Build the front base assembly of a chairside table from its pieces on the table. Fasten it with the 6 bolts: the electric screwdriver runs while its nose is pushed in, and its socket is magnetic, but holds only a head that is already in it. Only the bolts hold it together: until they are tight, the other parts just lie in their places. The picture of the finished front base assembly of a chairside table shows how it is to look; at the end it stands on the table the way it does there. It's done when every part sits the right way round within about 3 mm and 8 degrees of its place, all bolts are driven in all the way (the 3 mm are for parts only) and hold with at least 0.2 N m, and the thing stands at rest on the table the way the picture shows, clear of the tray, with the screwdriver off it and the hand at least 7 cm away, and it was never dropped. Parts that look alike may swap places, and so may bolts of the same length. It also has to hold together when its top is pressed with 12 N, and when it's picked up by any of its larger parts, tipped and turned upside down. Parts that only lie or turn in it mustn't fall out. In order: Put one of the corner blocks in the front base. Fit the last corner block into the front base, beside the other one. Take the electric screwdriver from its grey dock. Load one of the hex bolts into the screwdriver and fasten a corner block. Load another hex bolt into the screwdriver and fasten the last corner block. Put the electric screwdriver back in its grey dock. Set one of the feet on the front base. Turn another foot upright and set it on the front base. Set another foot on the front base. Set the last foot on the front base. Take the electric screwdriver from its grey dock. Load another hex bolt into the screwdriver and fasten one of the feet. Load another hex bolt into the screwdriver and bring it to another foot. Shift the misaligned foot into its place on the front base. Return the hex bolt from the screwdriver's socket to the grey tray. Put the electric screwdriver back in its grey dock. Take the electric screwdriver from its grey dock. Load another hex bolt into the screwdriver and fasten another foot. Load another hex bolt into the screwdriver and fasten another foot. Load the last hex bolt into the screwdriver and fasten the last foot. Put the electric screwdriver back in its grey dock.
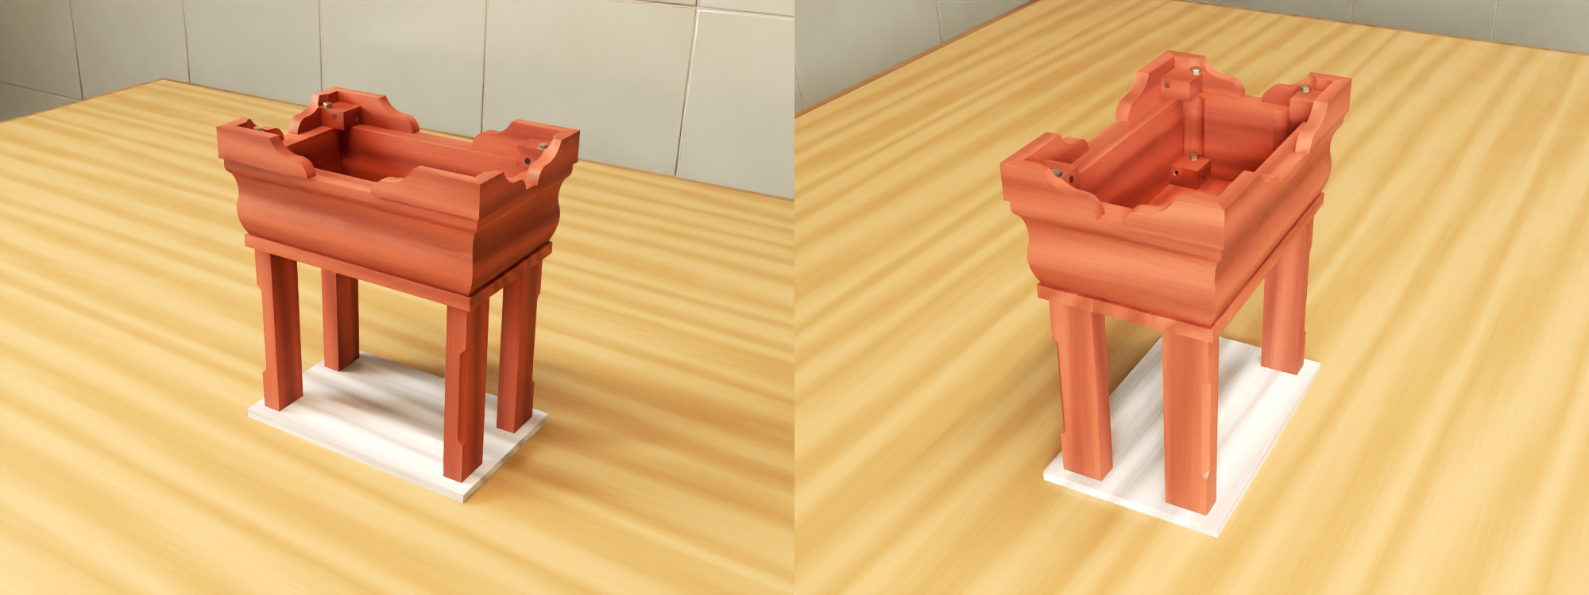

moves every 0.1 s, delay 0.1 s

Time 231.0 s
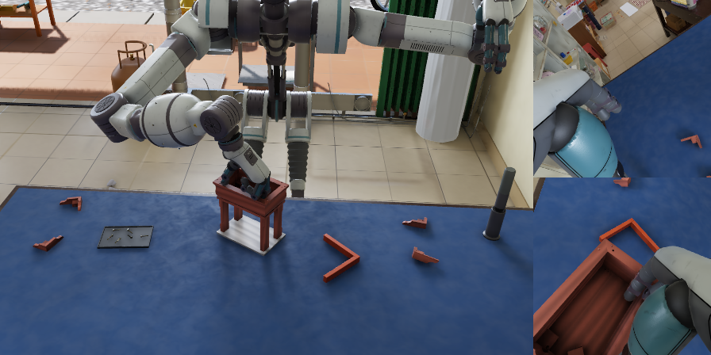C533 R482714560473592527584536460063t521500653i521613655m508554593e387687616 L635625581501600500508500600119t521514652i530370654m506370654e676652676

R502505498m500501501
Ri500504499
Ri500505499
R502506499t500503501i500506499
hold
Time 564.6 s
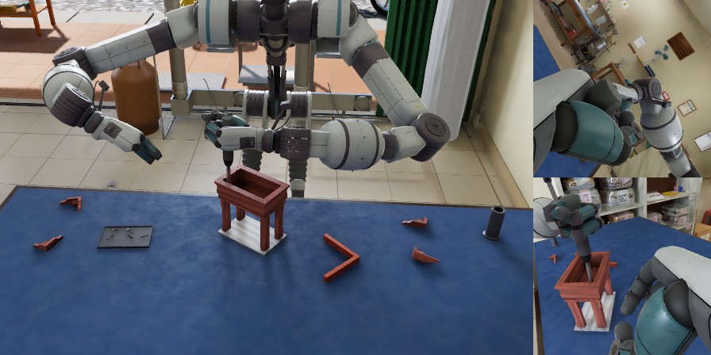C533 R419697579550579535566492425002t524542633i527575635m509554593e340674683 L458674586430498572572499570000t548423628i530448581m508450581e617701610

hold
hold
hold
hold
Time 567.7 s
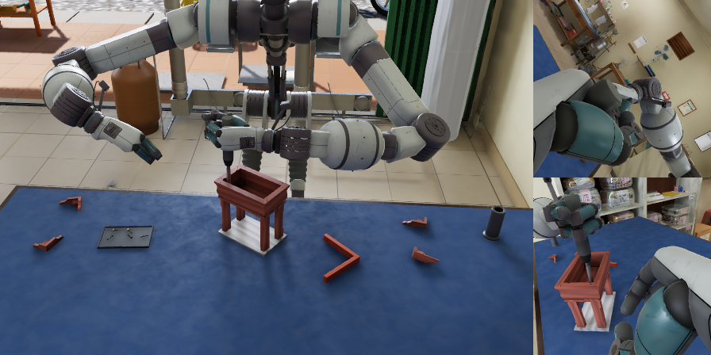C533 R419697579550579535566492425002t524542633i527575635m509554593e340674683 L458674586430498572572499570000t548423628i530448581m508450581e617701610

L498502502
L498502502m499494492
L499503502
L499504502
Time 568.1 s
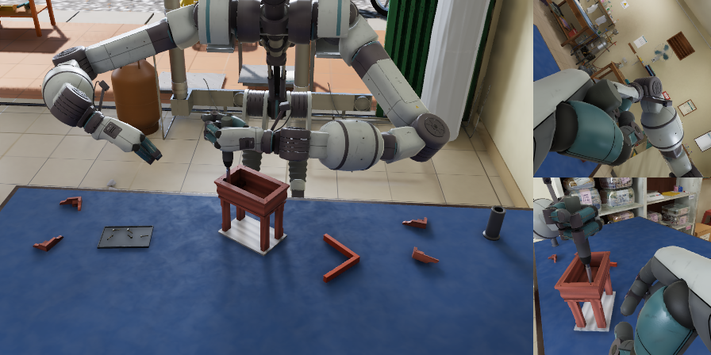C533 R419697579550579535566492425002t524542633i527575635m509554593e340674683 L457675587430499572572499570000t548423628i530449581m507450581e617701610

hold
L500504501
L500504500m500494493
hold
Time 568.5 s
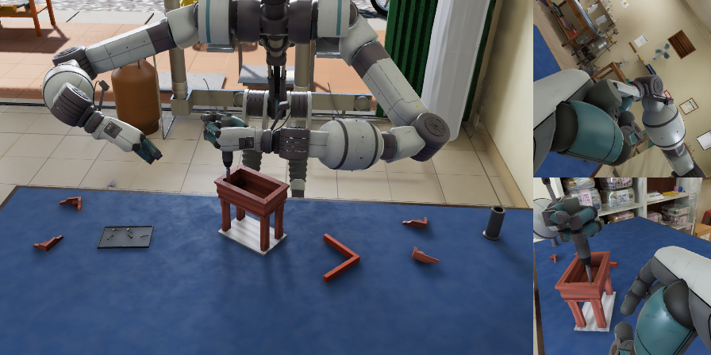C533 R419697579550579535566492425002t524542633i527575635m509554593e340674683 L457676587430500572572500570000t548423628i530448581m507450581e617701610

hold
L499503500
hold
L500503499
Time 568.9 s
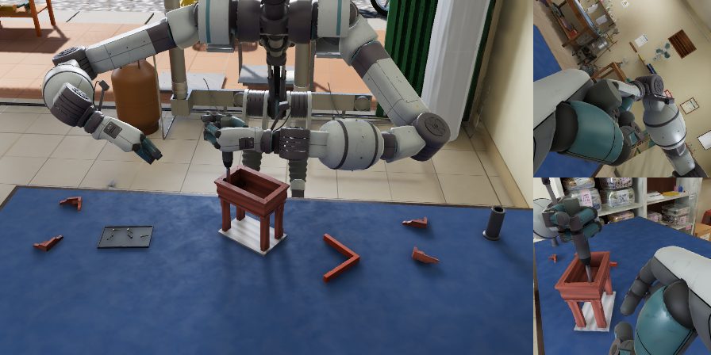C533 R419697579550579535566492425002t524542633i527575635m509554593e340674683 L457676587430500572572500570000t548423628i530448581m507450581e617701610

hold
hold
L500503500
hold
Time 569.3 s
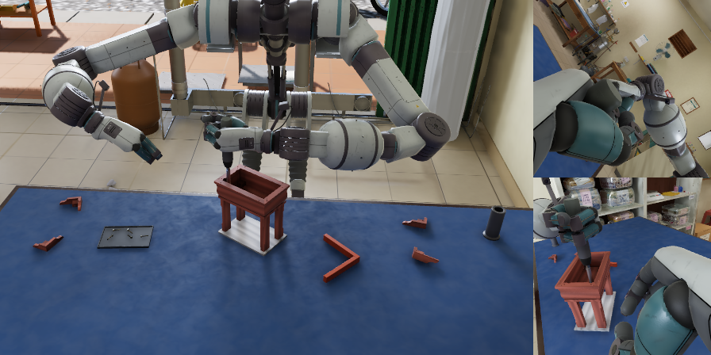C533 R419697579550579535566492425002t524542633i527575635m509554593e340674683 L457676587430501572572500570000t548423628i530448581m507450581e617701610

L500504500
L500504499
Lm500495492
hold
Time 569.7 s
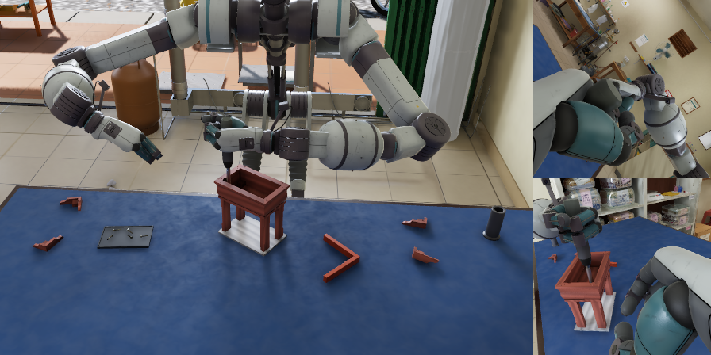C533 R419697579550579535566492425002t524542633i527575635m509554593e340674683 L457677587430501572572500570000t548423628i530448581m507450581e617701610

hold
hold
hold
hold
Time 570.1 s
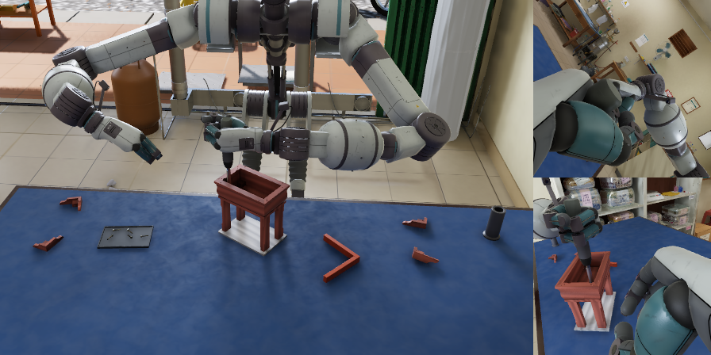C533 R419697579550579535566492425002t524542633i527575635m509554593e340674683 L457677587430501572572500570000t548423628i530448581m508450581e617701610

L499504500
hold
L500504500
hold
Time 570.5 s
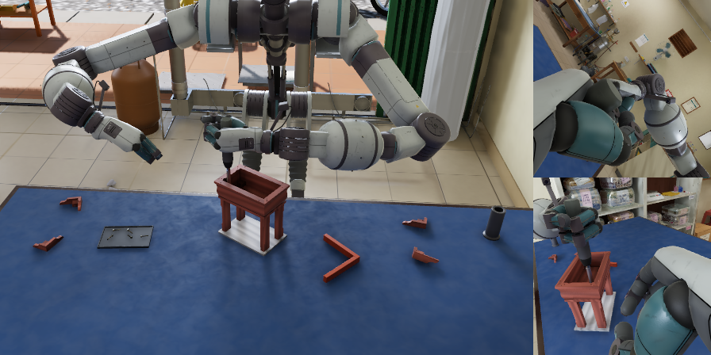C533 R419697579550579535566492425002t524542633i527575635m509554593e340674683 L457677587430501572572500570000t548423628i530448581m508450581e617700610

hold
Li500494491
hold
L500504500
